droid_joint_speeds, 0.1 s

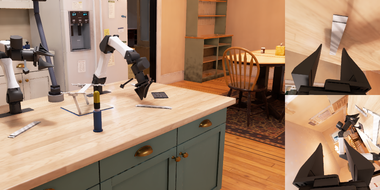R joints -12 -37 129 12 22 -84, 363 -219 321, 55 83 -9, -31 10 -95, 55. L joints 3 25 89 40 101 25, 512 287 61, 44 16 -88, -40 92 -3, 52. Camera 1772 -1031 548, -67 70 -25, 72 69 0

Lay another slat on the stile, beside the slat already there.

[0.00, 0.00, 0.00, 0.00, 0.00, 0.00, 0.27, -0.07, 0.24, -0.12, -0.07, 0.14, 0.21, 0.31]
